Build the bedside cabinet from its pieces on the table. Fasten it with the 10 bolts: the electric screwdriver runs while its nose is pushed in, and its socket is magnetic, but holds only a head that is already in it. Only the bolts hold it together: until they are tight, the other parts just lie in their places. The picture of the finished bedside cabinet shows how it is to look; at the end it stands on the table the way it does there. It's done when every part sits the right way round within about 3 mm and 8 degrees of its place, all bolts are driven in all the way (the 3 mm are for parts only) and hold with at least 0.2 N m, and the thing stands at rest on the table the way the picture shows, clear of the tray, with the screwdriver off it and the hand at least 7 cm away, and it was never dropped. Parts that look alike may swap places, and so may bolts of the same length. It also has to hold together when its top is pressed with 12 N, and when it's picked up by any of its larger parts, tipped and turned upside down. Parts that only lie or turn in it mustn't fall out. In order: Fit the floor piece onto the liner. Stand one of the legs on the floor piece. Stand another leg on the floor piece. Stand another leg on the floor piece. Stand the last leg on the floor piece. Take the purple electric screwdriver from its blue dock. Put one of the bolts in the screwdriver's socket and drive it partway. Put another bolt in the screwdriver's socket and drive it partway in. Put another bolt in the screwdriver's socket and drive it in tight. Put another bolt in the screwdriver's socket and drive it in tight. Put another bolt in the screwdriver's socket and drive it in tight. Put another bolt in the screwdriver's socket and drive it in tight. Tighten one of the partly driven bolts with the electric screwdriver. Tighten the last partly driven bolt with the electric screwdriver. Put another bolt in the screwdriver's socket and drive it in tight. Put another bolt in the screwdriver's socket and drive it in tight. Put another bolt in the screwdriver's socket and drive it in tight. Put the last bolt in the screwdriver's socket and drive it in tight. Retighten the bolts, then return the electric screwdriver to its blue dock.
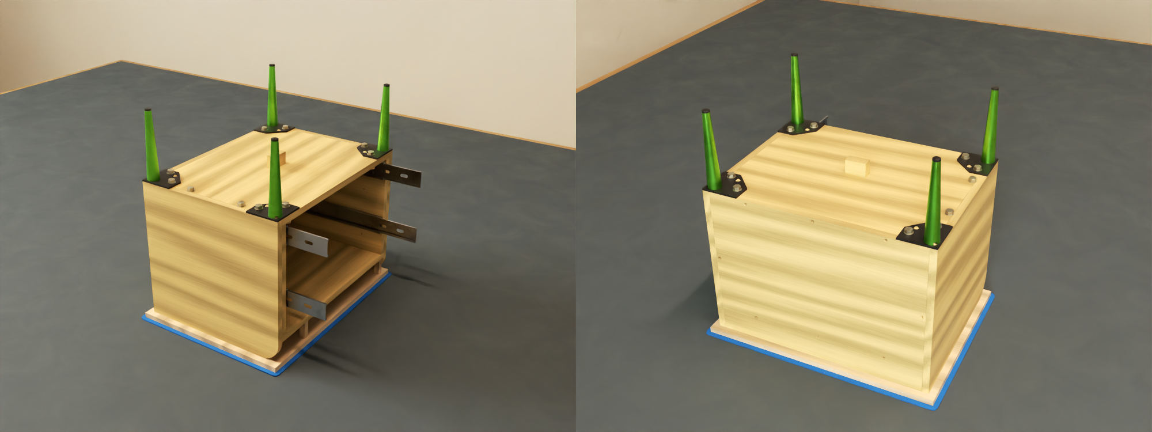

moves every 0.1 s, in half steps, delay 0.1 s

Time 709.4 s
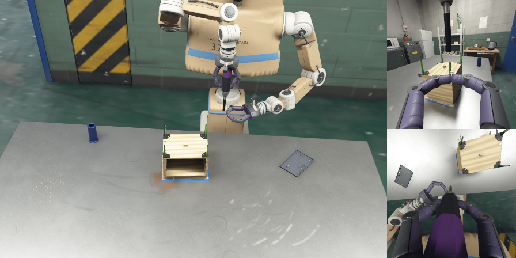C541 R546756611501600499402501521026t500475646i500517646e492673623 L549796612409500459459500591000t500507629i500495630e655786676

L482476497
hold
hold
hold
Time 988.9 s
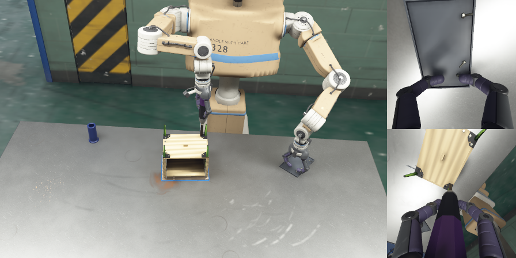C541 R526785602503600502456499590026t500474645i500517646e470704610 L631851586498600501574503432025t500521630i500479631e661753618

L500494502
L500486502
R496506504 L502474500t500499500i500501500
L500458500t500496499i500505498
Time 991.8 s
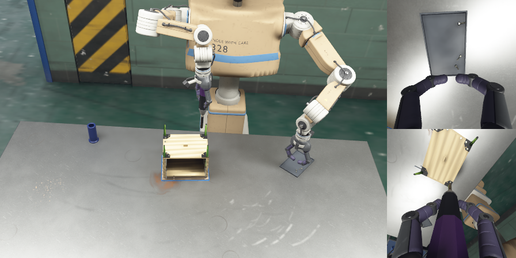C541 R525772601503600503456499590026t500474645i500517646e470689615 L631839586498600501574503432013t500515630i500486631e665748618

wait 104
L502496504502510498500
L508496506502534494500e489480482
L514496505504560490500
L518496505505576486500e481472477
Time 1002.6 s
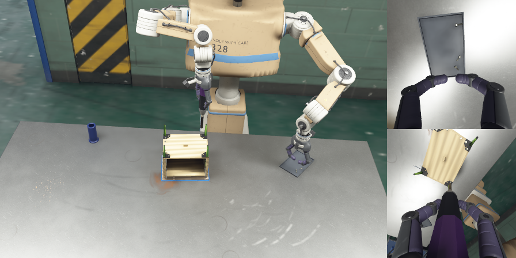C541 R525772601503600503456499590026t500474645i500517646e470689615 L632839586499600502567502425013t500515630i500486631e664747617

L520496505507580486500
L520498505507570488500e483480483
L516498507506554490500
L506498506502528494500
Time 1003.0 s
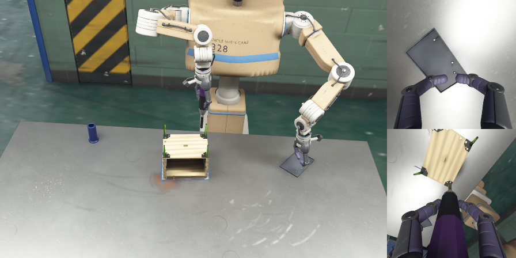C541 R525772601503600503456499590026t500474645i500517646e470689615 L637839585510599504520502402013t500515630i500486631e662742613

L500496504500510498500
hold
L500496502
hold
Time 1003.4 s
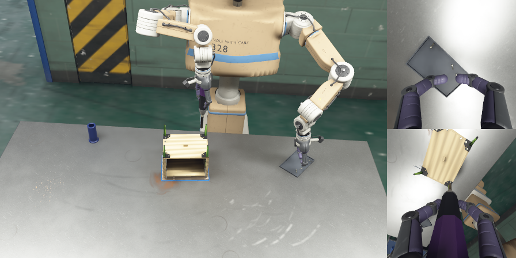C541 R525772601503600503456499590026t500474645i500517646e470689615 L638839585513599504507503400013t500515630i500486631e661741613

hold
hold
hold
Ri500462478
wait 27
L498502502500502500500
L498518504500508500500
L500536504500514500500
L502544504500514500500
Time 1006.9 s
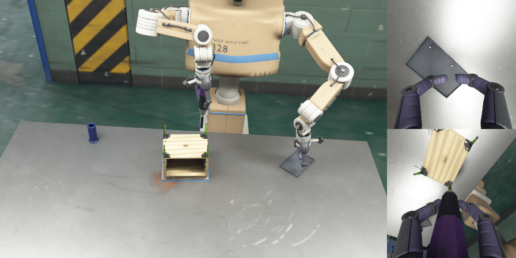C541 R525772601503600503456499590026t500474646i500517646e470689615 L638840585513599504505503400013t500515630i500486631e661742613

L502544504500512500500
L500532504498508500500
L500522502
L498510502
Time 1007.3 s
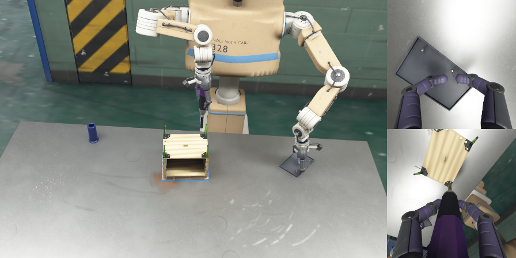C541 R525772601503600503456499590026t500474646i500517646e470689615 L639849586513599503497504400013t500515630i500486631e659747614

hold
hold
hold
hold
hold
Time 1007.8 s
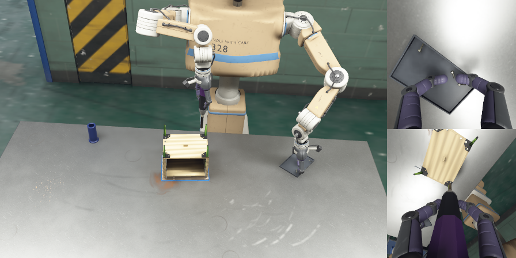C541 R525772601503600503456499590026t500474646i500517646e470689615 L638851585513599502496503400013t500515630i500486631e658748614

L500498500
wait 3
L498498502
Lt500496500i500504500
L500498502t500494500i500505500
Li500505500
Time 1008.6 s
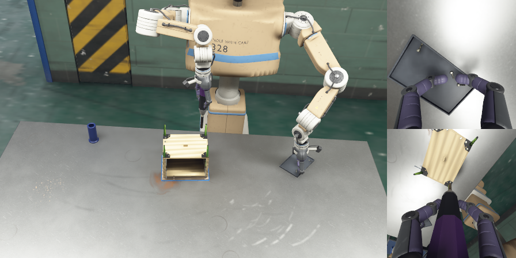C541 R525772601503600503456499590026t500474646i500517646e470689615 L638851585513599502496503400012t500514630i500486631e658748614

Lt500496500i500505500
Lt500497500i500505500
L498498502t500497500i500505500
Lt500501500i500501500
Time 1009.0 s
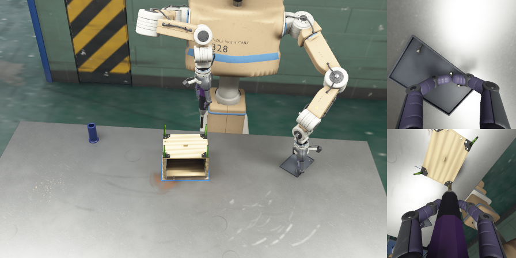C541 R525772601503600503456499590026t500474646i500517646e470689615 L639852585513599502496503400000t500508630i500492631e658748614

Lt500499499i500503498
Lt500498498i500505497
hold
hold
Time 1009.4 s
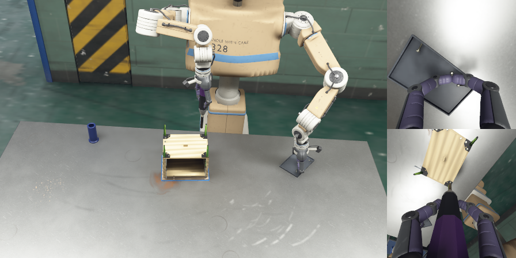C541 R525772601503600503456499590026t500474646i500517646e470689615 L638852585513599502496503400000t500508630i500494630e658748614

hold
hold
hold
L500498502
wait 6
Le501524512
hold
hold
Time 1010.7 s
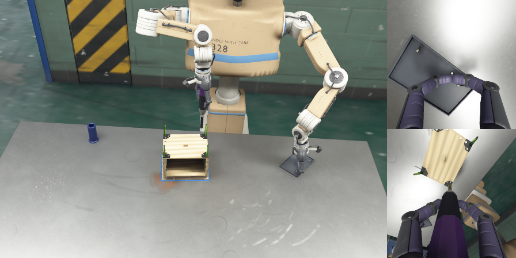C541 R525772601503600503456499590026t500474646i500517646e470689615 L638852585513599502496503400000t500508630i500494630e658749615

L500496504
L498488504
L498476502
L500464502
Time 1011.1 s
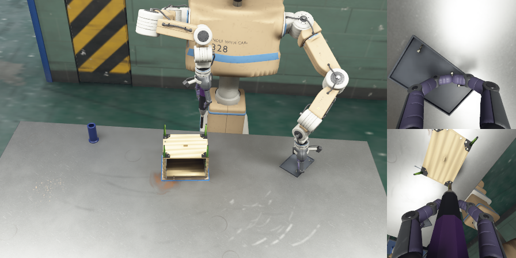C541 R525772601503600503456499590026t500474646i500517646e470689615 L639851585513599502496503400000t500508630i500494630e659750616

L500460504
L498460502
L498466502
L498478502
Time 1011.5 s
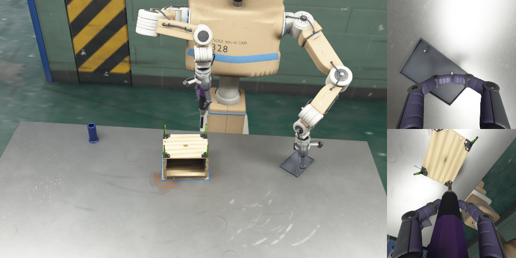C541 R525772601503600503456499590026t500474646i500517646e470689615 L639844585513599502496502400000t500508630i500494630e662747615

hold
hold
hold
hold
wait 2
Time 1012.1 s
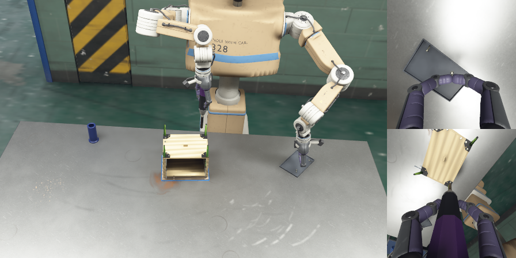C541 R525772601503600503456499590026t500474646i500517646e470689615 L638842585513599502496503400000t500508630i500494630e662746615

hold
hold
hold
hold
hold
hold
hold
hold
hold
hold
hold
hold
hold
Ri500462477
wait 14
R500488504500496500500 L498494502500498502500
R502468504500488498500e507472512 L494482504501492512500
R512446507500476498500e517446525 L488474507499486522500
R539432518500464498500e539430532 L486476511499480532500
R563434531500456498500 L484482511500476538500i500504498
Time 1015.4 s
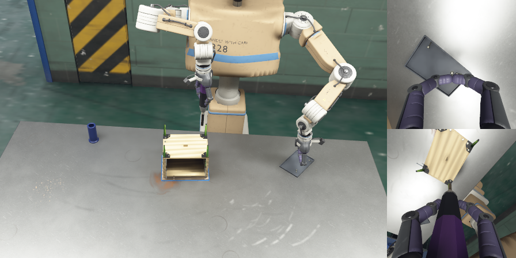C541 R526767602504600503448499586026t500474646i500517646e471683617 L637839586506600503501503400000t500508630i500494630e666744617

R582450539502454498500 L484484509500474540500
R582468539502458498500 L482486509500474540500
R565478531500470500500 L480488509502474540500
R541484522500480498500 L478486511504472542500
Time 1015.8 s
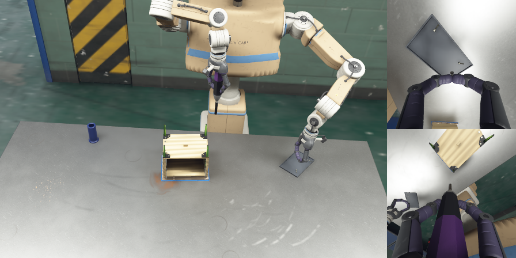C541 R541757609503600505425499566026t500474646i500517646e485675621 L633837588479598501518505402000t500508630i500495630e676744625

R519490513500490498500 L475484513506470542500
L475484513510470542500
L475486513514470541500
L475486513516470541500
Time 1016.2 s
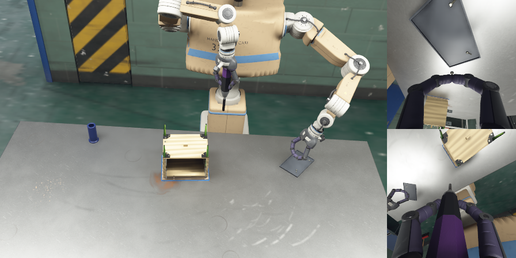C541 R547756612503600505419499559026t500474645i500517646e490673622 L628835590453588498534517408000t500508630i500495630e683745634

L471484515518466543500
L465484518524464543500
L461482522530464541500
R496494502 L455478522536464541500
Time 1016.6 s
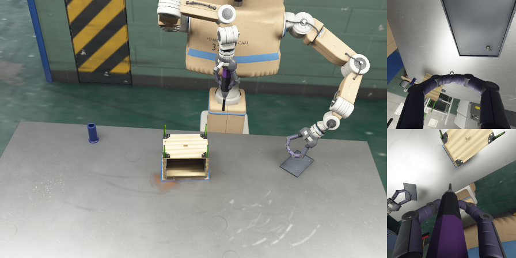C541 R547756612503600505419499559026t500474645i500517646e490673622 L621833593430571495546541421000t500508630i500495630e685749640

L451476522542462538500
L449476520546462536500
L447474520547464534500
L447472522551466532500
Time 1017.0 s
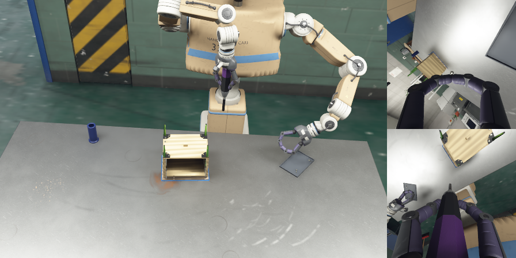C541 R546756612503600505419499559026t500474645i500517646e490673622 L610828598415552492549572451000t500508630i500495630e685754646

L445470522555468528500
L443470522557470526500
L445472522559470526500t500497499
L449472522557472524500e491520518
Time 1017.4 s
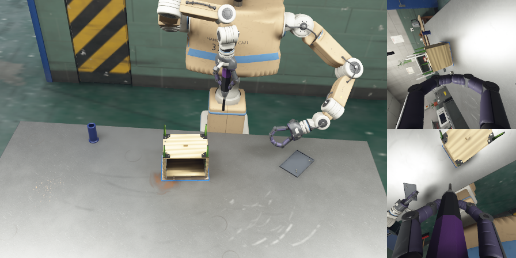C541 R547756612503600505419499559026t500474645i500517646e490673622 L598822602408538488539592494000t500508630i500495630e684759650

L447472524559472524500
L445470522559474524500
L443472522559474524500
L441472523561476523500
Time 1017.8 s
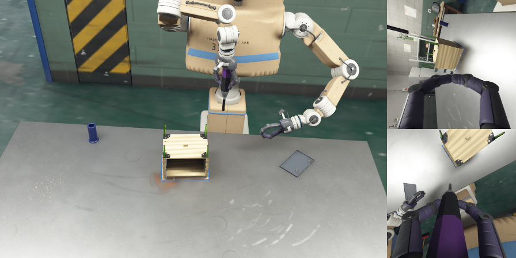C541 R547756612503600505419499559026t500474645i500517646e490673622 L587815607405528484520590539000t500507630i500495631e682764655

L443470524561476525500
L443470526561476527500
L443472526559476528500
L443474522557478530500
